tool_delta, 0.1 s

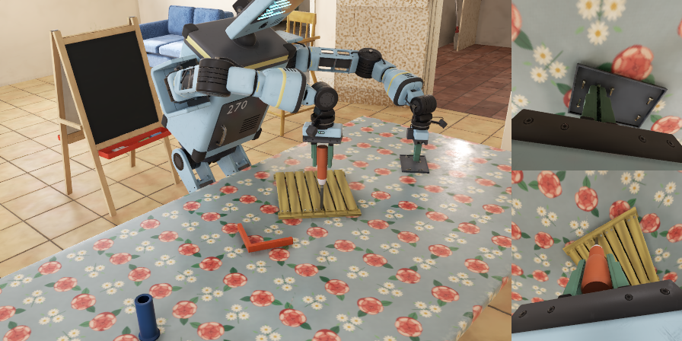R 175 632 1378, 1 100 1, -96 0 26, 34. L 580 795 1751, -2 100 0, -14 0 -99, 3. Base. Camera 810, -2 43 90, 100 4 0

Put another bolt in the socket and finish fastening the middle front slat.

R500500500500500500466 L500500500500500500497
